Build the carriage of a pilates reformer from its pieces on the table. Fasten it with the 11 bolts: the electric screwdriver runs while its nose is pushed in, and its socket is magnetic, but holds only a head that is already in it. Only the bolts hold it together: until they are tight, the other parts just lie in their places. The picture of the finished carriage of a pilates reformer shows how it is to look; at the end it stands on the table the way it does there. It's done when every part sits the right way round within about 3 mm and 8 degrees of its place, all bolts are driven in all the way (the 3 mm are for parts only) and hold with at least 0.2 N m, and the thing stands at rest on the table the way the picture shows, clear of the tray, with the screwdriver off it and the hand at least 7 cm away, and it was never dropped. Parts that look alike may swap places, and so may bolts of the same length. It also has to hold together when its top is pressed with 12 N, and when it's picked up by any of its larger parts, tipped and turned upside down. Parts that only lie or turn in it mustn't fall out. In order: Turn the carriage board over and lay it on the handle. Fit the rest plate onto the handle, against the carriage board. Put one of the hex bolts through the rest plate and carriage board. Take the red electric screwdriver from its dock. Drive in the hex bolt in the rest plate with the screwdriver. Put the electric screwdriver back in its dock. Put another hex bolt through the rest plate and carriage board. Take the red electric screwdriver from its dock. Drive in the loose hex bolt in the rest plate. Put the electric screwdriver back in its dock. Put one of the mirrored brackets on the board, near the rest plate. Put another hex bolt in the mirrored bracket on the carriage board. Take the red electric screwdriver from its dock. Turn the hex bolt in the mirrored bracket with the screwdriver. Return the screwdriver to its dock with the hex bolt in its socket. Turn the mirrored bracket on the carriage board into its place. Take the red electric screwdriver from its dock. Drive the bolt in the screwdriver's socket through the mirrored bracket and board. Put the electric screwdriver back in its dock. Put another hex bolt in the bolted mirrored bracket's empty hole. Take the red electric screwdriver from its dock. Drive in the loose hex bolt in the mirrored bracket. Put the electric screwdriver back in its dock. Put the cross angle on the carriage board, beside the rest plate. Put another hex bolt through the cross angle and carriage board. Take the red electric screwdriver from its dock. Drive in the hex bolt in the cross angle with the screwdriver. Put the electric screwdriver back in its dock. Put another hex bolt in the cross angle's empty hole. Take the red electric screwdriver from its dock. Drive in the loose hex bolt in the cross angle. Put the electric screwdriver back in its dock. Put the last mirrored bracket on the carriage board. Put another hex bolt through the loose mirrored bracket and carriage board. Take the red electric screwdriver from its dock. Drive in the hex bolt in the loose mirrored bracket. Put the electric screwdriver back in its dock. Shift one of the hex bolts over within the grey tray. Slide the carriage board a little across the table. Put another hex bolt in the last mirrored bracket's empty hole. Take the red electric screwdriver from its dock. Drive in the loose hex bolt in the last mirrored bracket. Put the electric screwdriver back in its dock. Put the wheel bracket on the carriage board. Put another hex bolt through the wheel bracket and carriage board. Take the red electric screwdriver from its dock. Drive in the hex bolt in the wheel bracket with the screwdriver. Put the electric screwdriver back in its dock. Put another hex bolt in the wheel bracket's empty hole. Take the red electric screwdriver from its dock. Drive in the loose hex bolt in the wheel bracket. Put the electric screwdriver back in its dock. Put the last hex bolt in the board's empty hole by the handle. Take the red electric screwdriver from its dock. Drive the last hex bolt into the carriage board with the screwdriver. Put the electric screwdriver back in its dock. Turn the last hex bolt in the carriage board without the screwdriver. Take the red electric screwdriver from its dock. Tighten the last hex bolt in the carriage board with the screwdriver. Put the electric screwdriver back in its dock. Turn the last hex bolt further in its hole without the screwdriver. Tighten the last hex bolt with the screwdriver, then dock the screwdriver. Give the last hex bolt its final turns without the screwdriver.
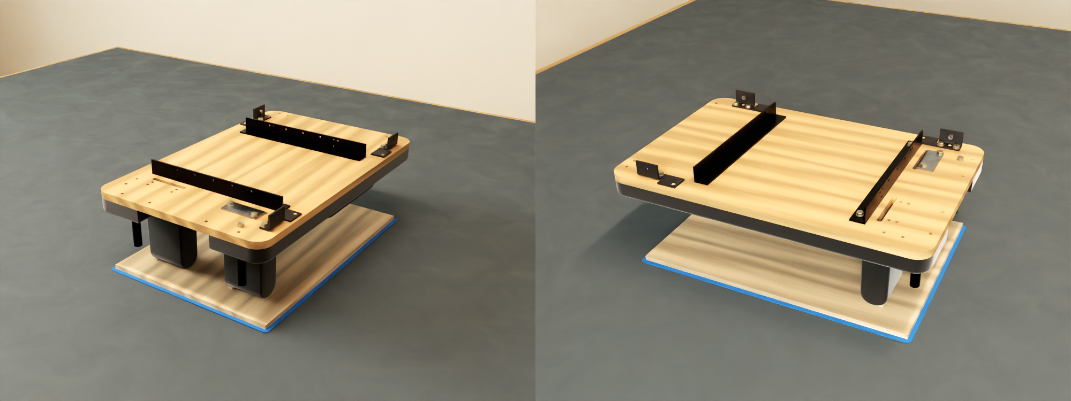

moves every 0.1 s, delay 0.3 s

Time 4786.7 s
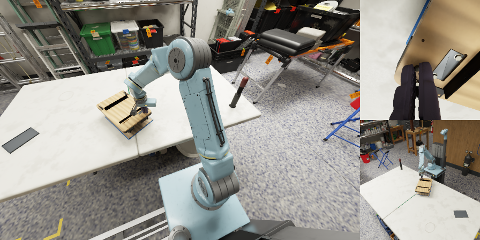C552 R451632370500600500400500502005e508537332

hold
hold
hold
hold
hold
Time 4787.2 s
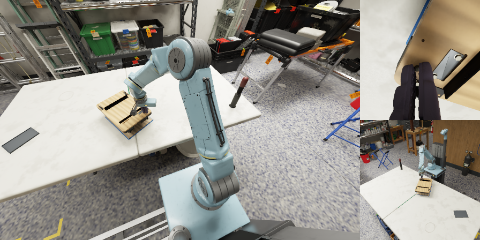C552 R451632370500600500400500502005e508537332

hold
hold
hold
hold
hold
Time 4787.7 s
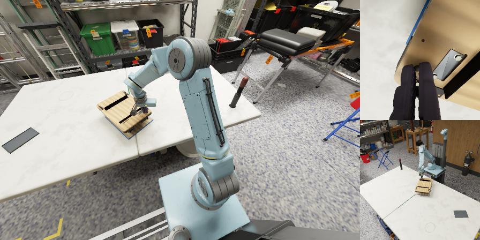C552 R451632370500600500400500502005e508537332

hold
hold
hold
hold
hold
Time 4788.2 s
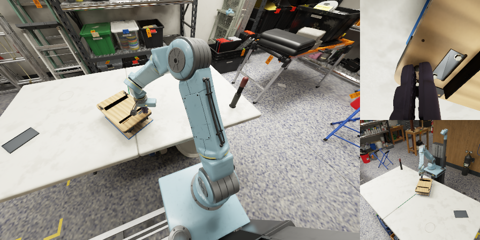C552 R451632370500600500400500502005e508537332

hold
hold
hold
hold
hold
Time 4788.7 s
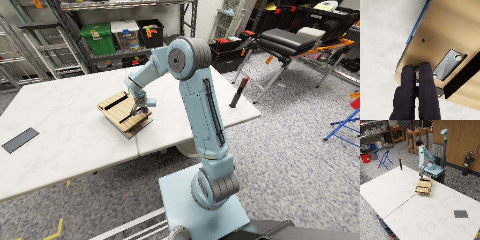C552 R451632370500600500400500502005e508537332

hold
hold
hold
hold
hold
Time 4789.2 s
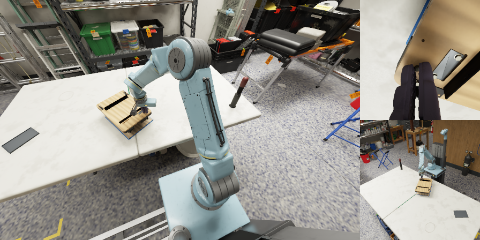C552 R451632370500600500400500502005e508537332

hold
hold
hold
hold
hold
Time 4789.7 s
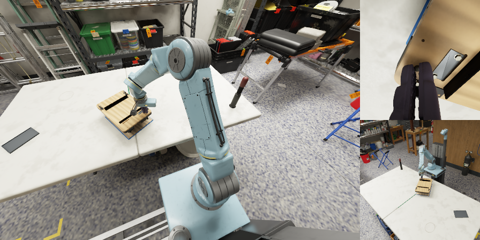C552 R451632370500600500400500502005e508537332

hold
hold
hold
hold
hold
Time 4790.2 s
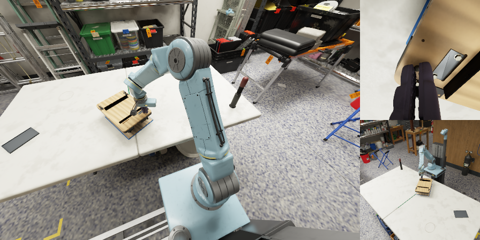C552 R451632370500600500400500502005e508537332

hold
hold
hold
hold
hold
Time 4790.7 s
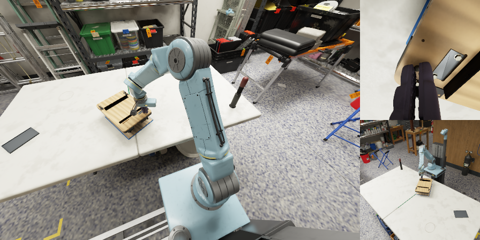C552 R451632370500600500400500502005e508537332

hold
hold
hold
hold
hold
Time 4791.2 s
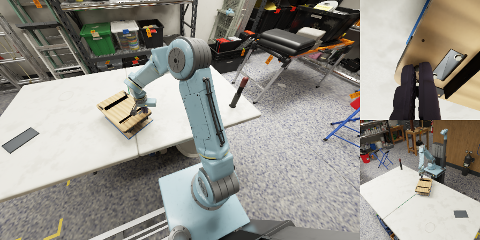C552 R451632370500600500400500502005e508537332

R500500500500500500514
R500500500500500500504
hold
R500501500
R499501500
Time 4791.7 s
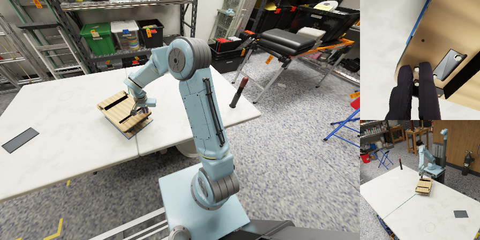C552 R450632370500600500400500502016e508537332

R499500500
R499498499
R499495499
R500493500
R500491501
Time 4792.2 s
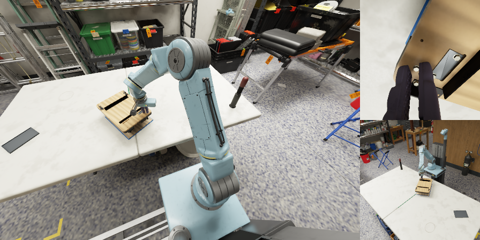C552 R450632370500600500400500502010e508537332

R500491501
R500493501
R500496501
R500498500
hold
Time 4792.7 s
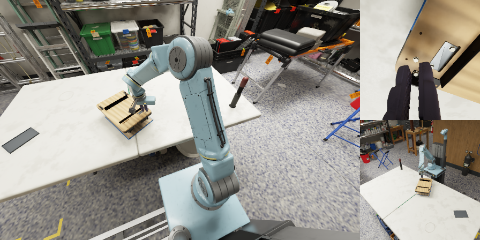C552 R450628370500600500400500502010e508536331

hold
hold
hold
hold
hold
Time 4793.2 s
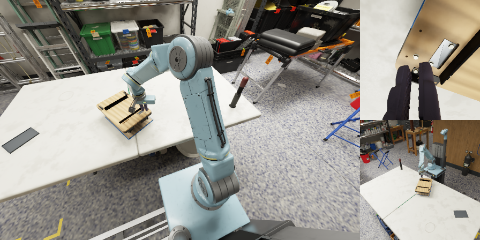C552 R450627370500600500400500502010e508535330

hold
hold
hold
hold
hold
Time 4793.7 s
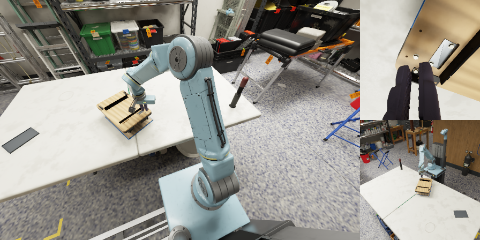C552 R450627370500600500400500502010e508535330

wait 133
R500496500
R500489500500500500536
R507484502500498499500
R518483505500495498500
R531485508499492497500
R543489510499489496500
R549491511499487496500
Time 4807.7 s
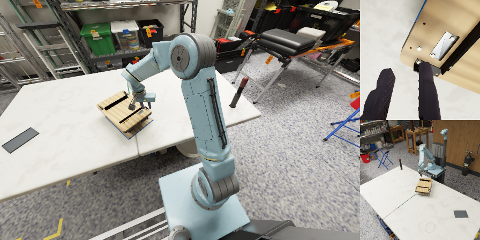C552 R452622370501600500400501499036e510534329

R551489509498487496500
R551488508498487495500e525492492
R551489508498486495500
R550490510497486495500
R549490512497486495500
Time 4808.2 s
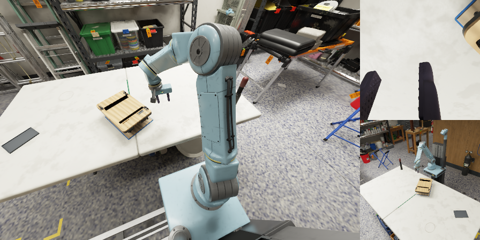C552 R477615375508600499403507478046e521528324

R549489513497487496500
R550486513497487496500
R552485512497487495500
R552486511497487495500
R552487510496486496500
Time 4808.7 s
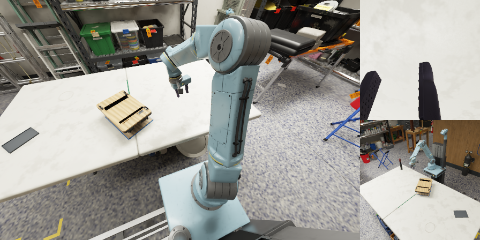C552 R504609381517599497413513453046e533525320

R550488509496487496500
R549490510496487495500e516500499
R550490510495487495500
R549490511495487496500
R548490511495487496500
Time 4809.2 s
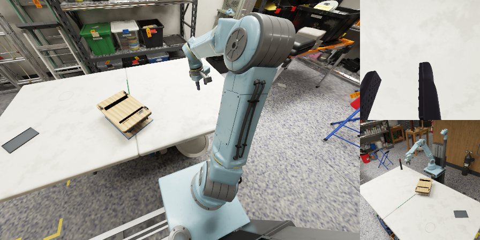C552 R533602387526597496429516431046e540523316

R549490512495487496500
R549490513495487496500
R550489511495487496500
R550489510494487496500
R551489510494488496500
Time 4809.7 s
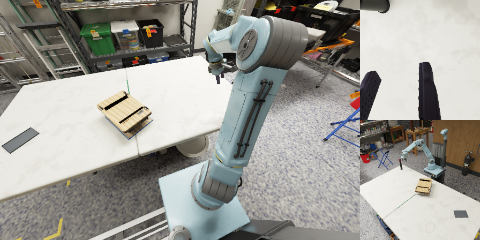C552 R560596393534594494450513415046e548525318

R552489510494488496500
R549489510494488496500e518510509
R543491508495490497500
R531499506496493498500
R519508504497495498500
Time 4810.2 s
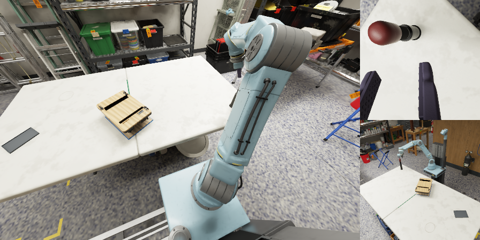C552 R588590398543590492472505404046e556529322

R508512503
R503510501
R500507500
R499505500
hold
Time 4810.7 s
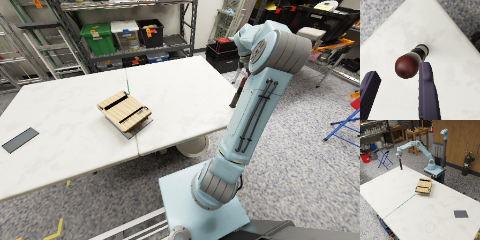C552 R600592401546588492482500402046e562533326

hold
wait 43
R501504500
R502510500500500501500
R502513500
R501514501500500501500
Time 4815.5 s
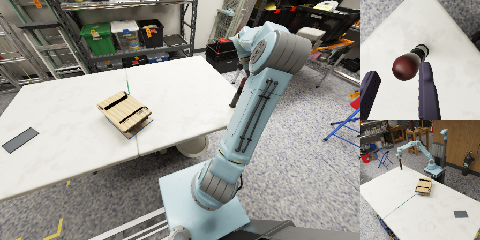C552 R600594401546588492482500402046e563533327

R500513500
R501512500
R500510500
R500509501
R500508500
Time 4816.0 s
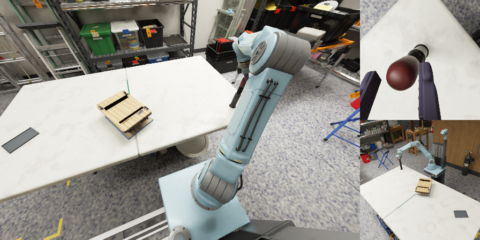C552 R601600401545589492482500402046e564534328

R500509500
R500510500
R500510500
R500507501
R500503503
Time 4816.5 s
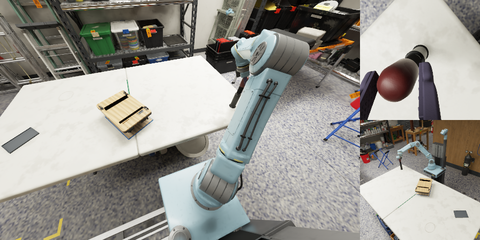C552 R601605401545589492482500402046e565536329

R500501503
R501500502
R501500501
hold
R500500500500499500479
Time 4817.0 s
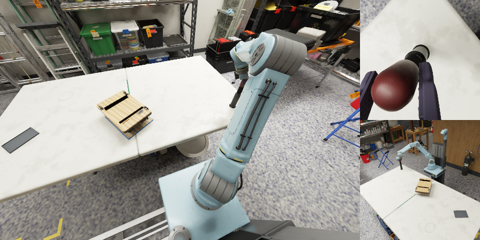C552 R601608402545589492482500402046e566537330

hold
R500500500
hold
hold
hold
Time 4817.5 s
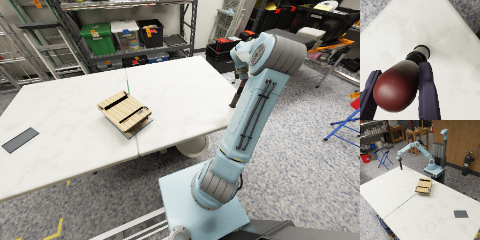C552 R601608402545589492482500402035e566537330

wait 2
R500499500
R500496500
R500493500
R500492500
R500492500
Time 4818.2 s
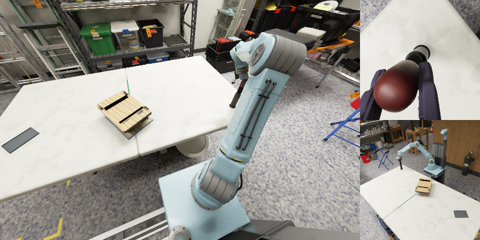C552 R601608402545589492482500402035e566537330

hold
hold
hold
hold
hold
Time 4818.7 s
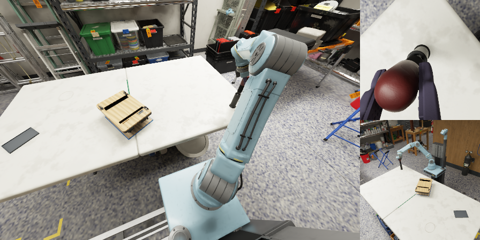C552 R601605402545589492483500402035e565536330

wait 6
R499495500
R499489500
R499480500e500496495
R500470499
R501463499
R500460499
R500461500
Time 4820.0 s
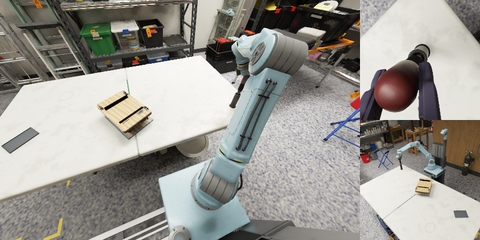C552 R601601402545589492483500402035e565535329

R501463500
R501468500
R500476499501501500500
R493482498501503501500
R481484496501505501500
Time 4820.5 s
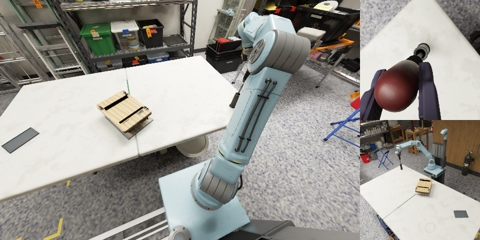C552 R601581402545589492483500402034e562533326

R467488495502509502500
R456494493502512503500
R451499491502515503500
R448502488502516503500e486493492
R446504486502516504500
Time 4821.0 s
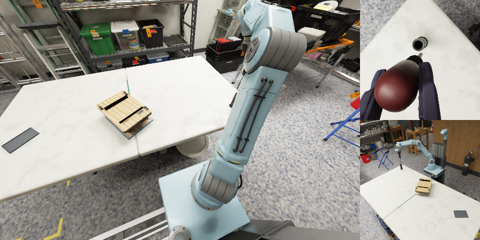C552 R593571400542590490475502403034e557531326

R446504486502516503500
R446503488501516503500
R445502488501517503500
R446501488501517502500
R443502488500516502500
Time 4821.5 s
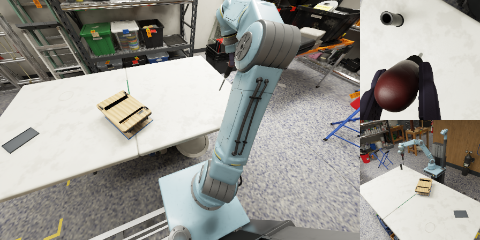C552 R565572394533593483448503415034e548527321

R444502489499516502500
R444501489499517502500
R445500489499516501500
R444501489499516501500
R443502490499516501500e486505508
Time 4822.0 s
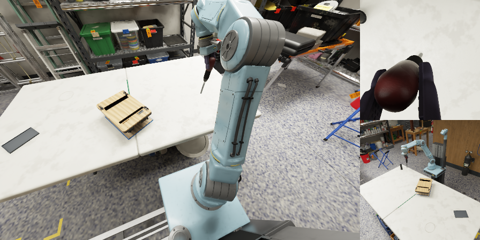C552 R534574388522594475424500435034e539525321

R443501490498516501500
R445501490498517500500
R448502489497516500500
R449502488497516500500
R448503490497516500500
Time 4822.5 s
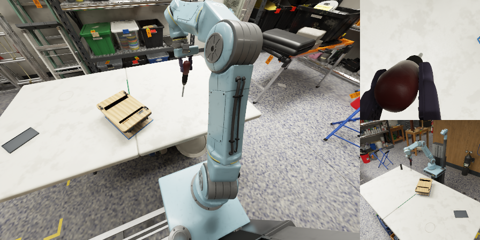C552 R503574382511594467408498462034e530527324

R446503489497516499500
R448504489496516499500
R450504489496515499500
R454503490496514499500
R461502490496511499500
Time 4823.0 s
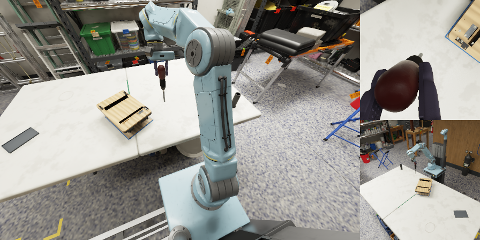C552 R474576376501592460400498492034e518531328

R471503492497508500500
R483505496499505500500
R493506499500503500500
R498505500
R500504500
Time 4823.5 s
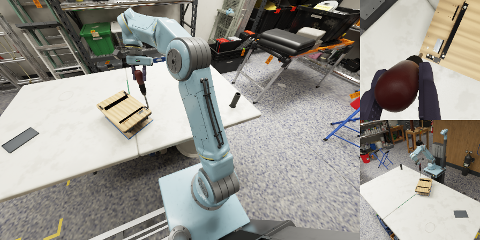C552 R451578371492589454401500516035e507537332

R501502500
hold
hold
hold
hold
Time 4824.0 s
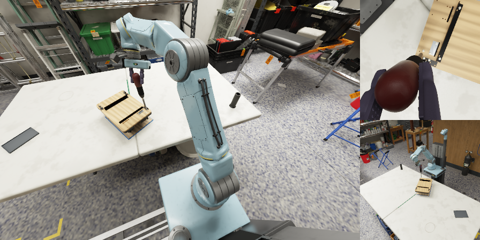C552 R449581370491589454402499518034e506537331

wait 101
R498501499499500500500
R496503497
R495505496
R496504497
R497503499
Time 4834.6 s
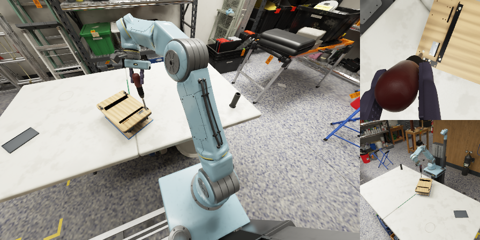C552 R448581370491588454402499518034e506537332

R499503499
hold
hold
hold
hold
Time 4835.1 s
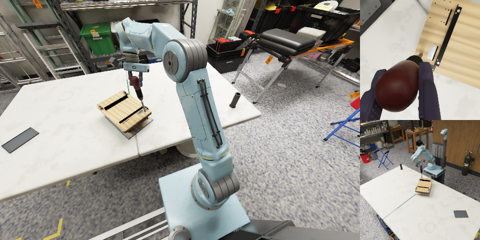C552 R447584369491588454402499518034e505537331

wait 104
R501500501
R502500501500500501500
hold
hold
hold
hold
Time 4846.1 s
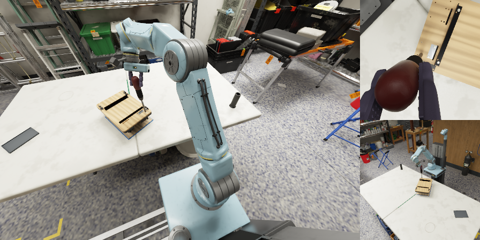C552 R447584369490588454402499518034e506537331

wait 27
R500501500
R500504500e501506502
R500505500
hold
hold
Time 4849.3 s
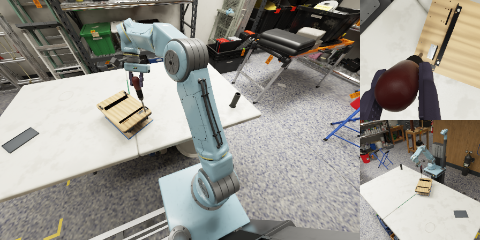C552 R447584369490588454402499518034e506537331

hold
hold
hold
hold
hold
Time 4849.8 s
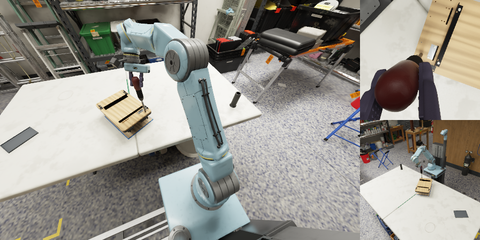C552 R447584369490588454402499518034e506537332

hold
hold
hold
hold
hold
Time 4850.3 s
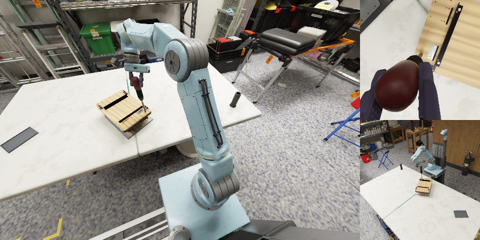C552 R447584369490588454402499518034e506537332

hold
hold
hold
hold
hold
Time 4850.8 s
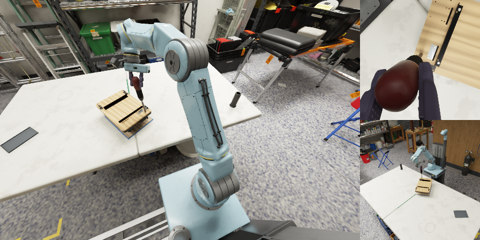C552 R447584369490588454402499518034e506537332

hold
hold
hold
hold
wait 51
R500499500500501500500
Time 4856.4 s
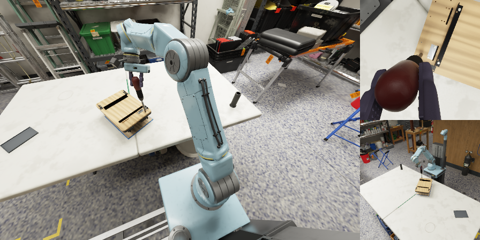C552 R447584369490588454402499518034e506537332

R500500501500504500500
R500500501500506500500
R500501501500507500500
R500502501500506500500
R500504501500505500500
R500505501500504500500
R500505501
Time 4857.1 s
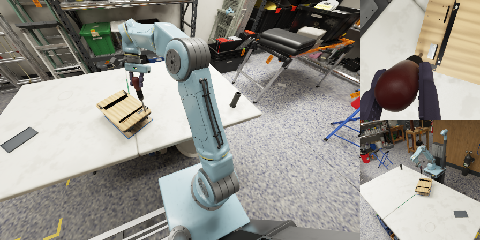C552 R447584369487588454403499526034e507536331

R500505501
R499505500
R499505500
R500505499
R500506500
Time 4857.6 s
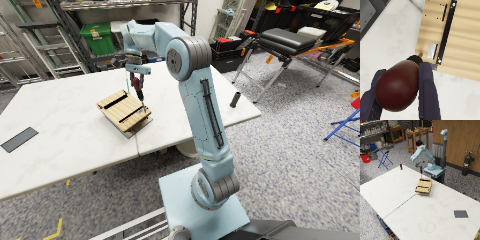C552 R447585370484588455405499531034e507536330

hold
hold
hold
hold
hold
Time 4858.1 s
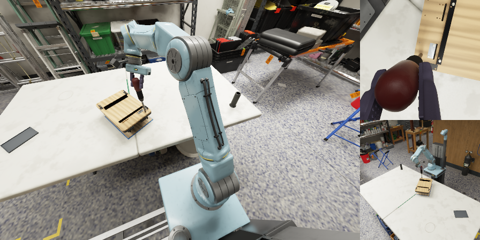C552 R447586370484588456405499532034e507535330

hold
hold
R500505500
R500503501
R500501501
